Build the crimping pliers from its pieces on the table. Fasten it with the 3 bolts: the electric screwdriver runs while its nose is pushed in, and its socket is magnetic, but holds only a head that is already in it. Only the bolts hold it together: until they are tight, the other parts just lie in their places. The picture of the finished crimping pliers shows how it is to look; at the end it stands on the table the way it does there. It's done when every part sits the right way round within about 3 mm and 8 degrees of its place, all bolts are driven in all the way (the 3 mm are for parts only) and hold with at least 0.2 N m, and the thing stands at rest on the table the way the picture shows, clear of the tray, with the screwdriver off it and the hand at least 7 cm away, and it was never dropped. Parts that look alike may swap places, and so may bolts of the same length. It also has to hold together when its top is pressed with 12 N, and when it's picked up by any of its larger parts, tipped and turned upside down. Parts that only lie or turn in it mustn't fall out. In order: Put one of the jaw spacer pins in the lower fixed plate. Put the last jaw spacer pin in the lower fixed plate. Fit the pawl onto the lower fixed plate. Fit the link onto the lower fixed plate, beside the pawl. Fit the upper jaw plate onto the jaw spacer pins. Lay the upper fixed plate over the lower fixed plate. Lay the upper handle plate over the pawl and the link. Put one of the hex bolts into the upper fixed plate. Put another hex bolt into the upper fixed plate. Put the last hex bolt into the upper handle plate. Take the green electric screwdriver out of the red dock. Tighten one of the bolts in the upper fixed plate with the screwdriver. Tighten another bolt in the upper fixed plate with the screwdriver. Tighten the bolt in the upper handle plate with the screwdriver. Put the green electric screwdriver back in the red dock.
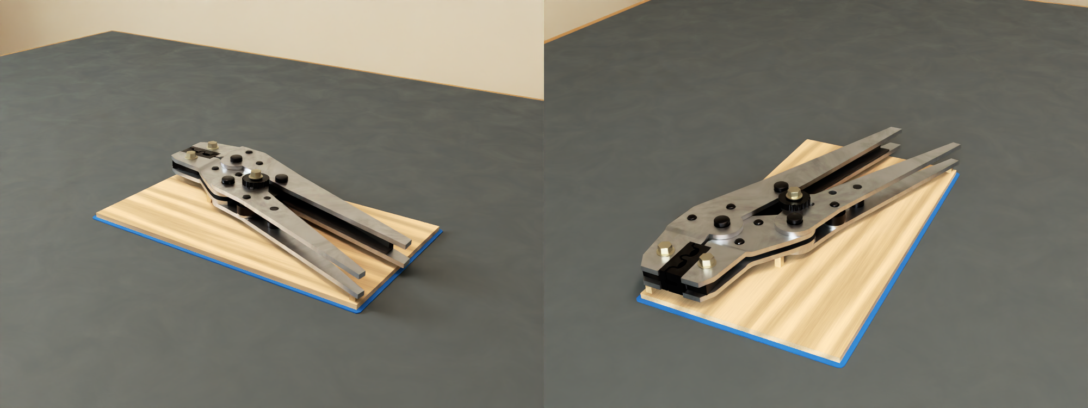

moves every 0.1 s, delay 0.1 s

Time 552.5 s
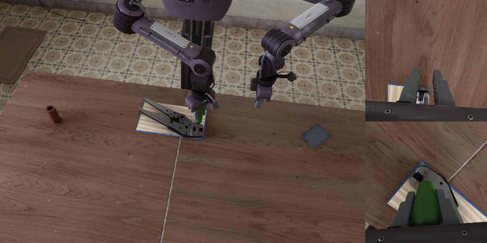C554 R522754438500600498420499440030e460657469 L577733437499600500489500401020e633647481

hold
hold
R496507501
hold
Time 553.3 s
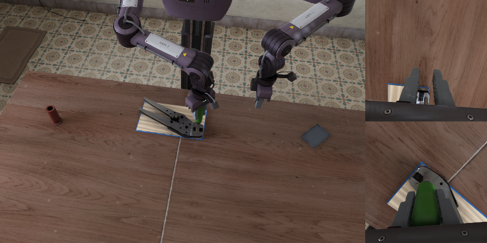C554 R522754438501600498420499440030e457674472 L577733437499600500489500401020e633647482

R502500502499500503500e510490497
R501498502
R499495501e502490498
R499490501e501484497
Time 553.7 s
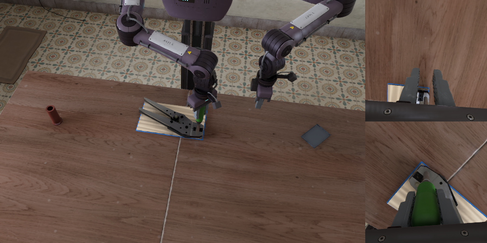C554 R523753438498600498420497440030e459670471 L577733437499600500489500401020e633648482

R498484501e500480497
R495481505e496479497
R491484510e489481498
R484488514500500499500e482480500 Le498500498
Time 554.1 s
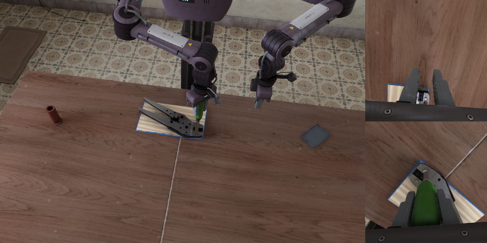C554 R521746440498600497420497440030e456661469 L577733437499600500489500401020e633648482

R478492517e477479502
R473496520e474478504
R470500524501500499500e472479506 Le498502498
R470499524e472477508
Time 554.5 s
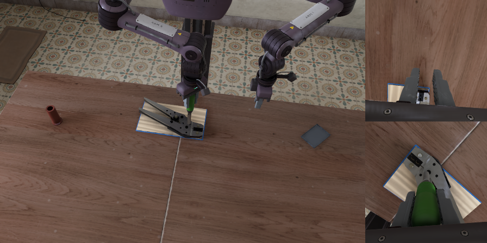C554 R508745449500600497420498440030e444652471 L577733437500600500488500401020e633647481

R471500523501500499500e475481509
R477499518
R482502513
R488503508
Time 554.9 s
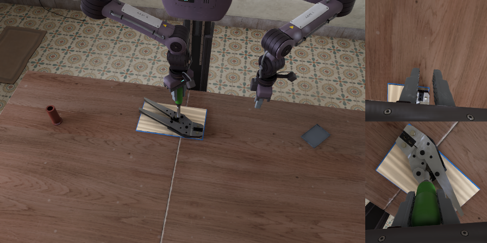C554 R499745456501600498420499440030e434647475 L577733437499600500489500401020e633647482

R494501505
R498500503
hold
R499499501
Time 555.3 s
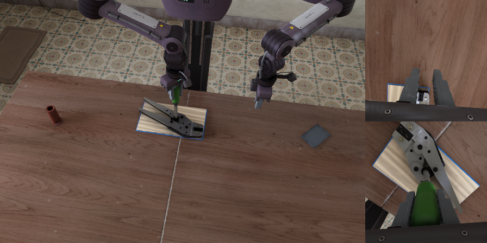C554 R498746457501600498420499440030e433647475 L577733437499600500489500401020e633647482

hold
hold
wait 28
R499501501
R499502501
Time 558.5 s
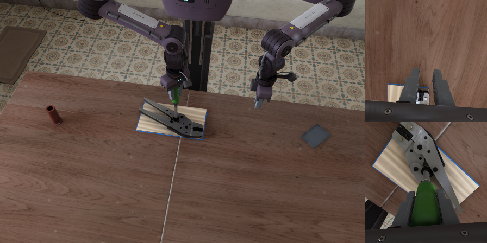C554 R498746457501600498420499440030e433648475 L577733437499600500489500401020e633647482

R500501501
R500500501
R500500501
R500500502
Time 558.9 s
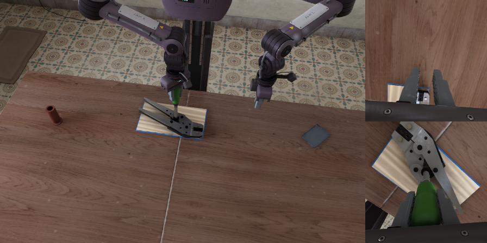C554 R498747457501600498420499440030e433648475 L577733437499600500489500401020e633647482

R500499502
hold
hold
hold
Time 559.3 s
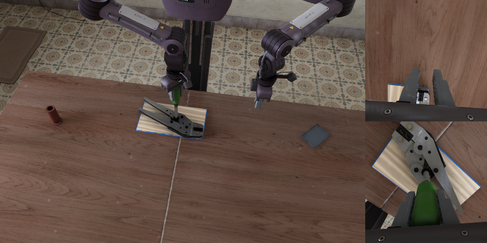C554 R498748457501600498420499440030e433648475 L577733437499600500489500401020e633647482

hold
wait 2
R499501501
R499504501
R499506501
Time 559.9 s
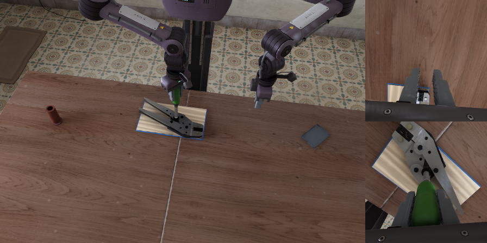C554 R499748457501600498420499440030e433649475 L577733437499600500489500401020e633647482

R499505501
R499505502
R499505502
R499506501
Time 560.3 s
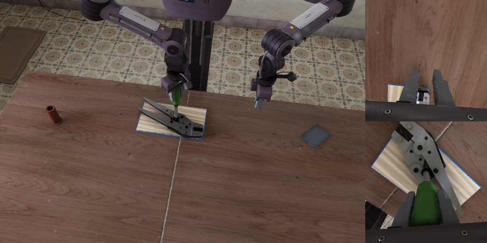C554 R499749457500600498420499440030e433649475 L577733437499600500489500401020e633647482

hold
R499504502
R499505502
R499505501
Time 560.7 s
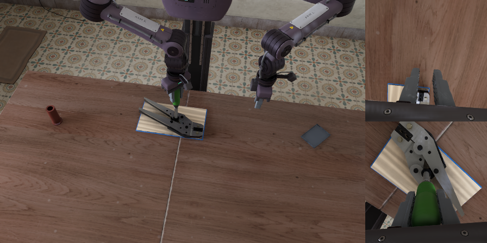C554 R499750457500600498420499440030e434650475 L577733437499600500489500401020e633647482

R499505501
hold
R499506501
hold
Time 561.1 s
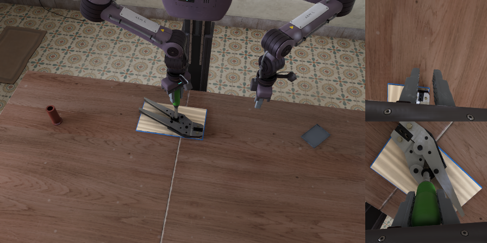C554 R499750457500600499420499440030e434650475 L577733437499600500489500401020e633647482

hold
R499506502
hold
hold
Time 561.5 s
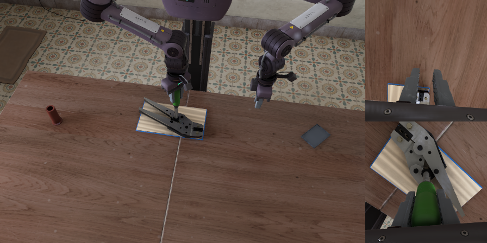C554 R499750457500600498420499440030e434650475 L577733437499600500489500401020e633647482

hold
R499506501
hold
hold
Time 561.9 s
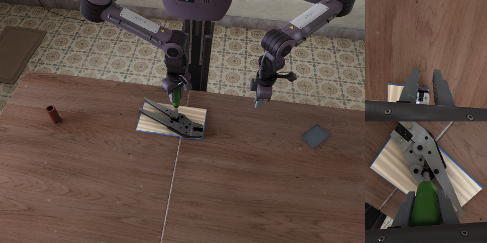C554 R499751457500600498420499440030e434650475 L577733437499600500489500401020e633647482

hold
hold
R499506501
hold
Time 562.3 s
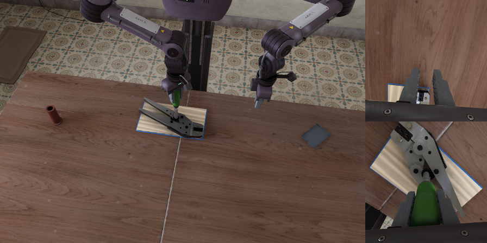C554 R499751457500600499420499440030e434650475 L577733437499600500489500401020e633647482

R499506502
hold
R499506501
R499506501
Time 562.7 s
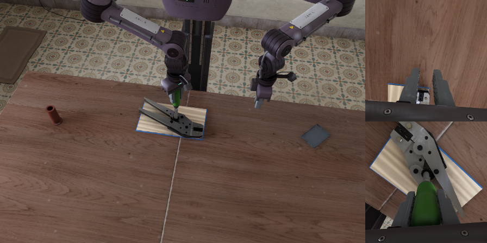C554 R499751457500600498420499440030e434651475 L577733437499600500489500401020e633647482

hold
R499506501
R499506501
hold
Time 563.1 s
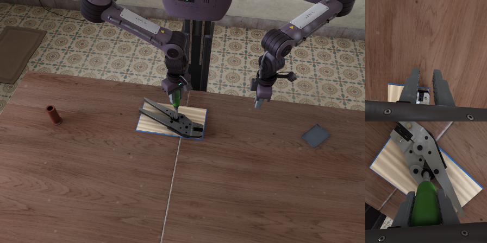C554 R499751457500600499420499440030e434651475 L577733437499600500489500401020e633647482

R499506502
R499507501
R499506501
hold
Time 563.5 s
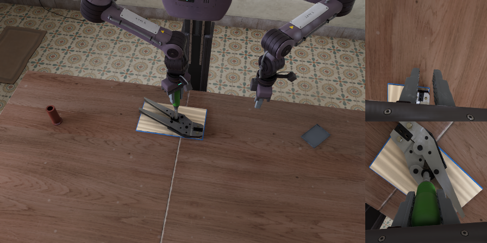C554 R499751457500600498420499440030e434651475 L577733437499600500489500401020e633647482

hold
hold
hold
hold
hold
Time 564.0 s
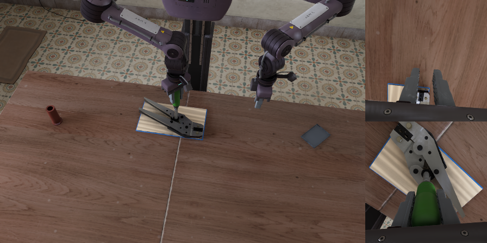C554 R499751457500600498420499440030e434651475 L577733437499600500489500401020e633647482

hold
hold
Re483586516
Le499501498
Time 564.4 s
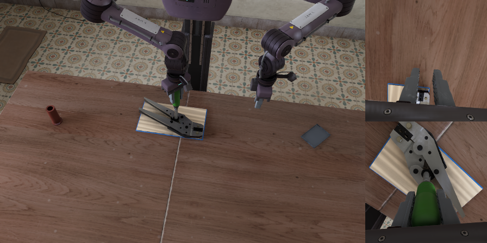C554 R499751457498600498420497440030e433660475 L577733437499600500489500401020e632647482

hold
hold
hold
hold
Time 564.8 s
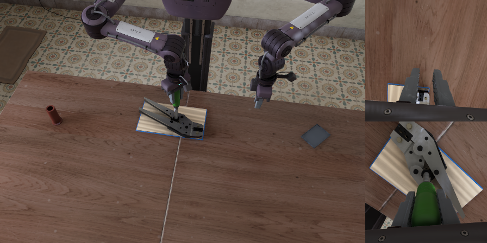C554 R499751457501600498420499440030e430671479 L577733437500600500489500401020e633647481

hold
hold
hold
hold
hold
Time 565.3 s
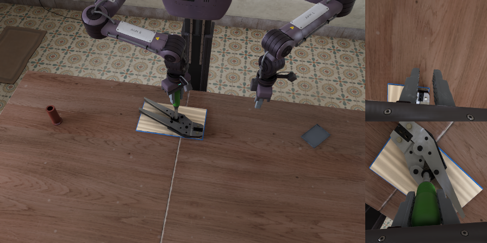C554 R499751457501600498420499440030e430671479 L577733437499600500489500401020e633647481

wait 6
R499505502
R501502503499500502500
R502499503499500503500e509493494
R501497502e506489495
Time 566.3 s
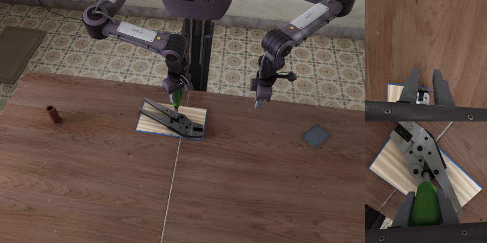C554 R499751457498600497420497440030e432669477 L577733437499600500489500401020e633647481

R500495501e502488497
R499489501e501483496
R496480500e499475496
R489474501e493467500
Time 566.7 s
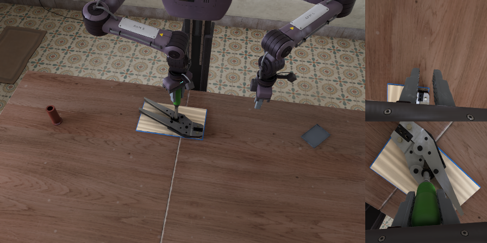C554 R499747456498600497420497440030e432661476 L577733437499600500489500401020e633648482

R481475502e486463505 Le498498497
R469477501e478459512
R459480501e473459519 Le498502498
R455479499e472459524
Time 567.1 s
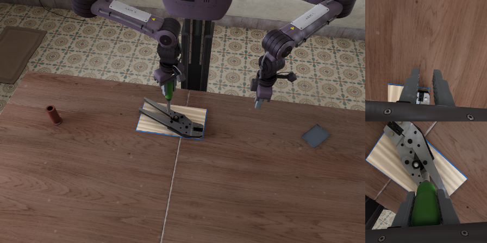C554 R486737457498600497420497440030e422644481 L577733437499600500489500401020e633648482

R453481500e473464528
R451482503
R449483504e467491535
R449486504
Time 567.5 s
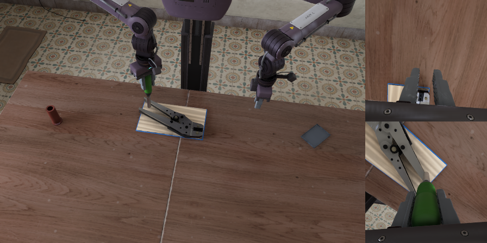C554 R465729457498600497420497440030e408633496 L577733437499600500489500401020e633647482

R449490502
R448495502
R448498502e480506532
R449498502
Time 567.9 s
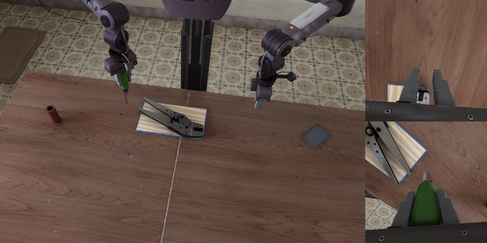C554 R442727458499600497420497440030e397636513 L577733437499600500489500401020e633647482

R450498503
R450498503
R449498501e492506522
R449498500
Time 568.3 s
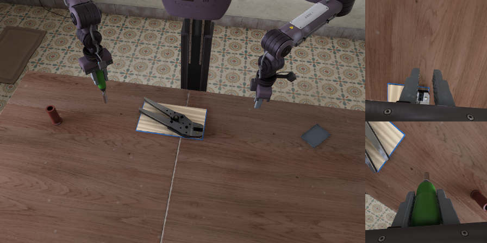C554 R419726459499600497420497440030e391640526 L577733437500600500489500401020e633647482

R449498499
R448498499
R449497499
R450496500
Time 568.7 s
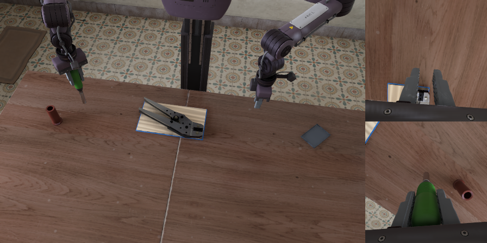C554 R396726458499600498420498440030e389643532 L576733437500600500489500401020e633647482

R452496500
R451496501
R452498502
R454502501e503495487
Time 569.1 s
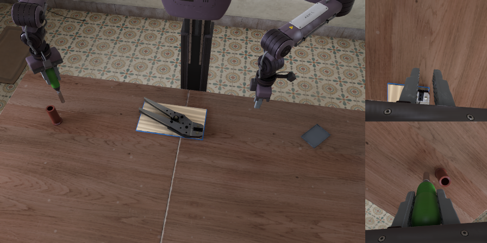C554 R373726459499600497420498440030e389644532 L576733437500600500489500401020e633647482

R461505500
R473506500
R485507501
R494506501
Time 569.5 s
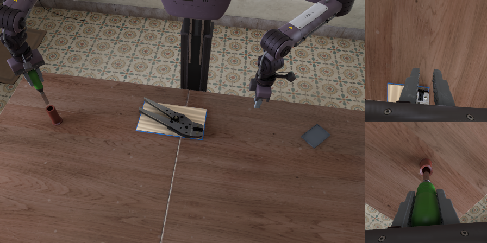C554 R360729458499600497420497440030e390643527 L576733437500600500489500401020e633647482

R500504501
hold
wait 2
R501498501
hold
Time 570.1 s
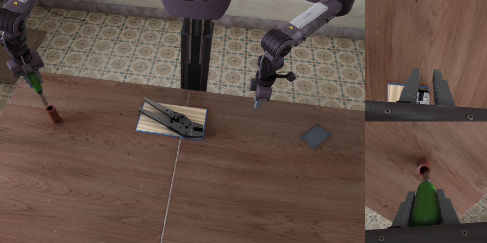C554 R359731458498600497420497440030e390644526 L576733437500600500489500401020e633647482

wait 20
R501499501
R501501501500500499500
R501505501
R502509501500500498500
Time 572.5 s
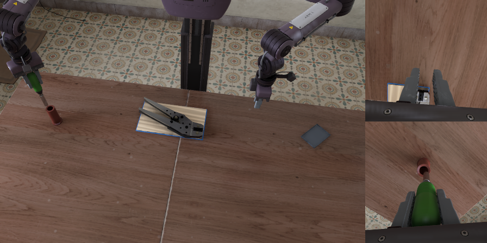C554 R359732458499600497420498440030e390644525 L576733437500600500489500401020e633647482

R503513501500500498500
R504517501499500498500
R504521502
R503524503e501514494
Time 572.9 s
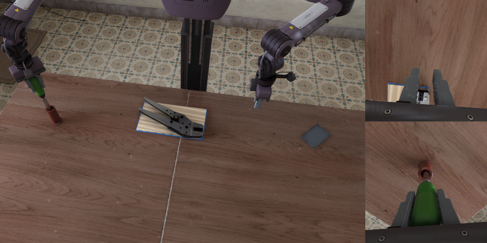C554 R360740458502600497420500440030e390647524 L576733437500600500489500401020e633647482

R502526502
R501526501
R501522500
R501518501
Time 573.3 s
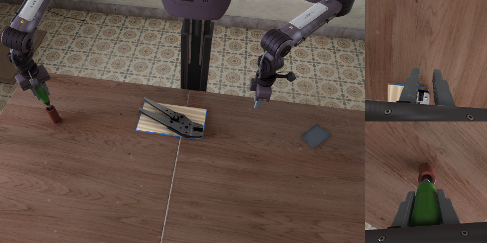C554 R360752458503600497420500440030e391652521 L576733437500600500489500401020e633647482

R501513502
R501509502
R501506501
R501503501
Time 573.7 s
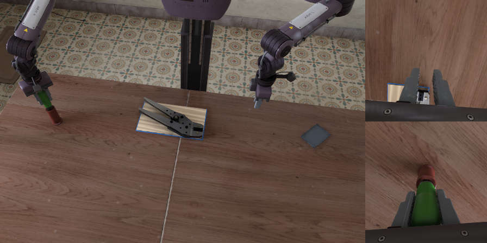C554 R360759458503600497420500440030e392654520 L576733437500600500489500401020e633647482

R501500501
hold
hold
hold
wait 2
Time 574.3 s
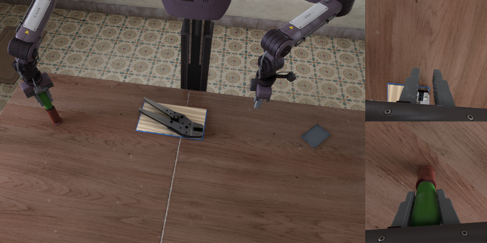C554 R360759458503600497420500440030e392655519 L576733437500600500489500401020e633647482

hold
R501499501500500500520
hold
R501499501
R501496501
R501490501
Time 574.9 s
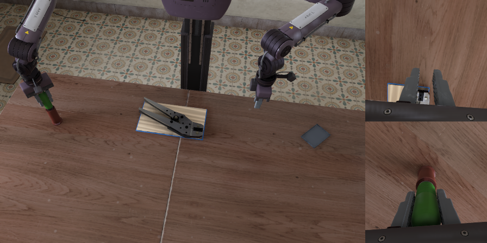C554 R360759458503600497420500440046e392655519 L576733437500600500489500401020e633647482

R502481501
R502472501
R502465501
R501459500
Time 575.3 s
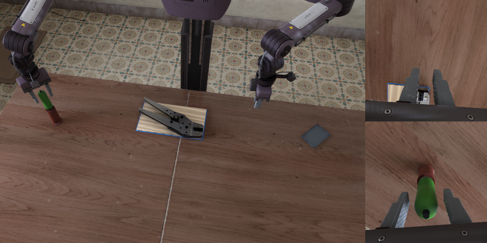C554 R360748458503600496420500440050e390651523 L576733437500600500489500401020e633647482

R501459500
R501464501
R500474502
R500483501
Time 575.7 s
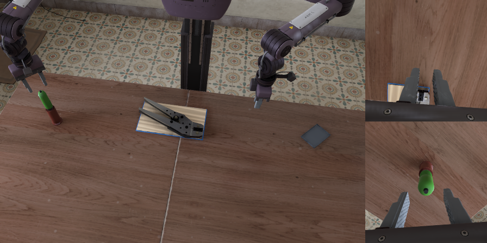C554 R360733458503600496420500440050e390647526 L576733437500600500489500401020e633647482

R501491502
hold
hold
R501499501
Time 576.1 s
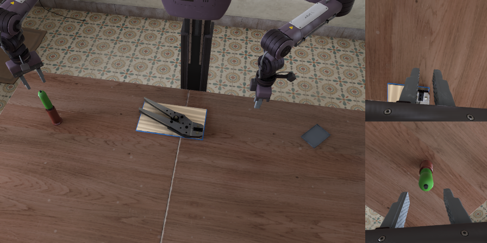C554 R360731458503600497420500440050e390646526 L576733437500600500489500401020e633647482

hold
hold
hold
hold
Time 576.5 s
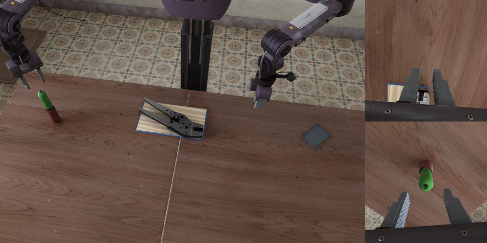C554 R360731458503600497420500440050e390646526 L576733437500600500489500401020e633647482

hold
hold
hold
hold
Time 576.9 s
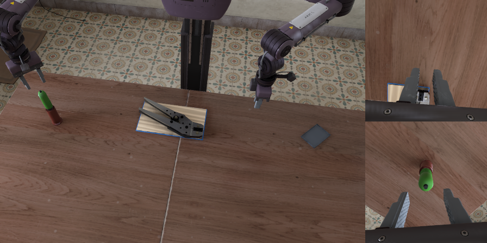C554 R360731458503600497420500440050e390646526 L576733437500600500489500401020e633647482

done
